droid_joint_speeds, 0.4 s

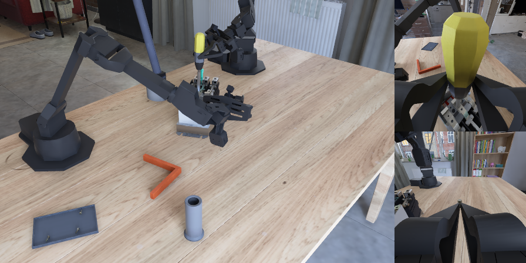R joints 30 33 87 90 66 59, 438 -38 151, -15 97 -21, 99 17 4, 2. L joints 53 12 93 67 53 91, 251 -29 244, -28 -85 -45, -95 32 -2, 30. Camera 1019 -832 664, -59 60 -54, 72 69 -1

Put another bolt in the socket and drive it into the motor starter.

[0.00, 0.00, 0.00, 0.02, -0.01, -0.01, 1.00, 0.00, 0.00, 0.00, 0.00, 0.00, 0.00, 0.71]
